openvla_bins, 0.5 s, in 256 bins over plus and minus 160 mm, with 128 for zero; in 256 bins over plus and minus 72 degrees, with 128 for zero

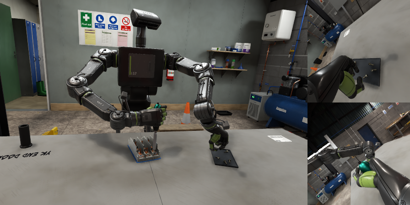R 49 40 854, 57 -7 82, 81 -4 -58, 0, tips 35 64 103, 20 38 68, 5 37 68, -9 32 64, -22 31 61. L 287 217 825, -6 96 26, -88 7 -48, 5, tips 18 -32 106, 18 -62 108, 6 -43 74, -10 -40 66, -21 -39 60. Base. Camera 441, 6 -97 -25

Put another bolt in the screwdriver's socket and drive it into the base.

130 131 128 129 128 128 0 128 128 128 128 128 128 128 128 128 128 128 128 129 129 128 128 128 128 128 128 128 14 128 128 128 128 128 128 128 128 128 128 128 128 128 128 128 128 128 128
